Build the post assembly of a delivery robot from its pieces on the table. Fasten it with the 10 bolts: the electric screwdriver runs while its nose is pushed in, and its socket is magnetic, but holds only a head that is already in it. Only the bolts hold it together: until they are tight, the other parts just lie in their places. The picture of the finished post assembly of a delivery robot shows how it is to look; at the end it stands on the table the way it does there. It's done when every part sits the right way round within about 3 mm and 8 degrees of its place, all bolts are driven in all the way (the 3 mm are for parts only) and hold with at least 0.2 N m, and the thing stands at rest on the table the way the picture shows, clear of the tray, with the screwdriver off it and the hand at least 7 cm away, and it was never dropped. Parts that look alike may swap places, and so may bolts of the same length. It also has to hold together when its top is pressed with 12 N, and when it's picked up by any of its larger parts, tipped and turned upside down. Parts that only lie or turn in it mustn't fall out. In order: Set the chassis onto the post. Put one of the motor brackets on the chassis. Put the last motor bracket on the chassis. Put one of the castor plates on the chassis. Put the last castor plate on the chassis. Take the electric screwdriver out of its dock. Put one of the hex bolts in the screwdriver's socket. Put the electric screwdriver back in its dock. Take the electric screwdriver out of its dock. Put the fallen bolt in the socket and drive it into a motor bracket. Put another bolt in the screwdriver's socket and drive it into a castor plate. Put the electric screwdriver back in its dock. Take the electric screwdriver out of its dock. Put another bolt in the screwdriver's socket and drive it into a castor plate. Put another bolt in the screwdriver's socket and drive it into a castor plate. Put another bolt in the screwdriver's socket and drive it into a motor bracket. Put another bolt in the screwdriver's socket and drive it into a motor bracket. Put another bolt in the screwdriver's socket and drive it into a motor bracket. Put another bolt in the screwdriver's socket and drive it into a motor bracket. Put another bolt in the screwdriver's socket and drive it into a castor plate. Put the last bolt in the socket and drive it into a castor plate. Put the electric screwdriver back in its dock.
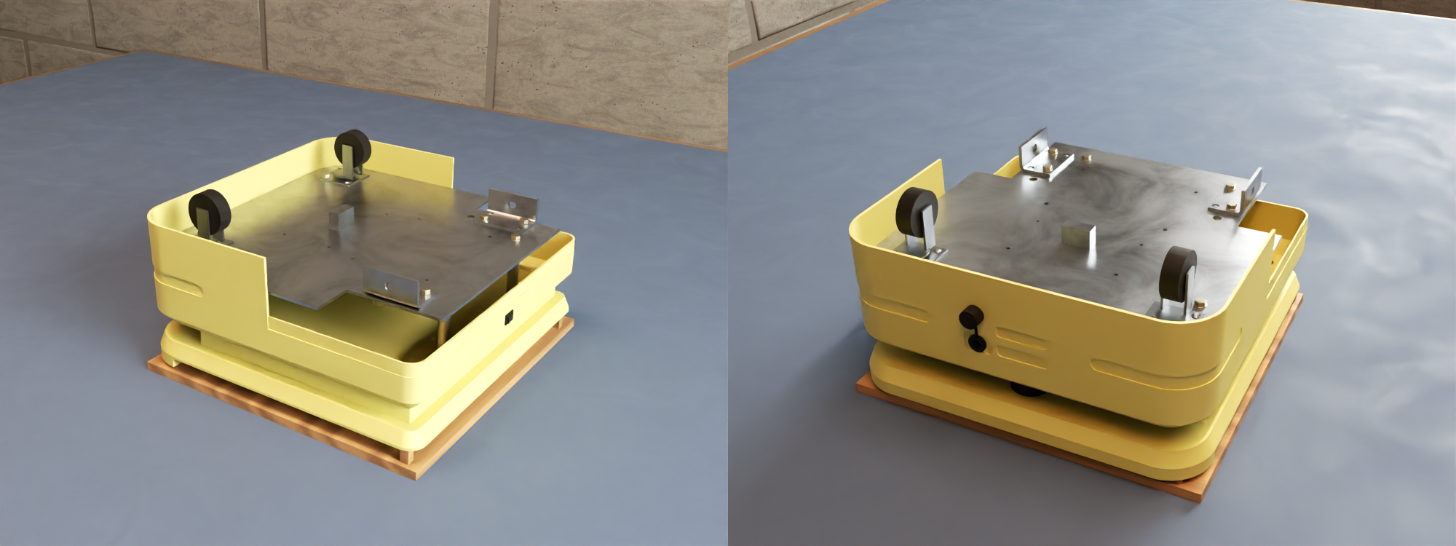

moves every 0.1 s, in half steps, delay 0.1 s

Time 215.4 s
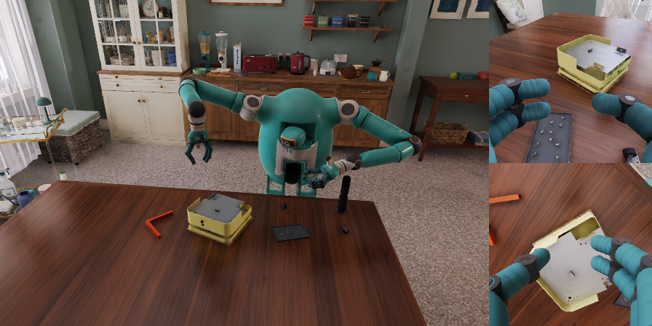C527 R451664573500600500583500555040t500471645i512528647m488528647e433599645 L566675545407526474475505597036t500528630i512474631m488474630e691650584

hold
hold
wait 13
R507504499500494500500t500501500i500499500m500498500 L507500499501500499500
R521508500500484500500t500504499i500496499m500496499 L517498498507498496500
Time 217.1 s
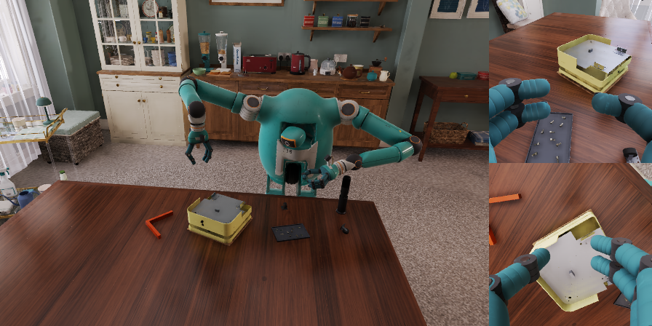C527 R451664572499600500583500555040t500471645i512528647m488528647e433599645 L566675545407526474475505597036t500528630i512474631m488474630e691650584

R540518500503470500500t500508498i500494498m500493498 L536494495515496490500
R559528501503454500500t500509498i500493498m500493498 L556492494524494484500
R562532498503450500500t500507499i500494499m500494499 L560490492525492483500
R551526495503458500500t500505499i500495499m500495499 L554492492522492486500
